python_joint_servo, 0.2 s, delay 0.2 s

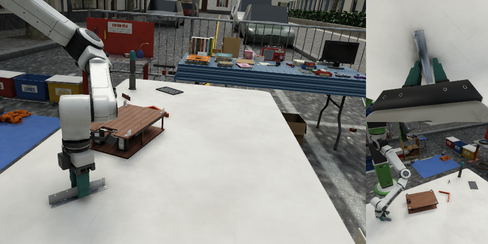R joints -27 56 104 83 -57 -75 67, 716 -195 785, 0 0 -100, 74 -67 0, 31. Torso joints 532. Base. Camera 1040 -853 1266, -8 93 -36, 99 12 7
arm.servo_j([-0.463, 0.976, 1.815, 1.451, -0.986, -1.302, 1.163])
arm.gripper.move(0.031)
torso.move(0.532)
base.move(0.000, 0.000, 0.000)

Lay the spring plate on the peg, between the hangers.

arm.servo_j([-0.470, 0.979, 1.817, 1.464, -0.987, -1.307, 1.158])
arm.gripper.move(0.056)
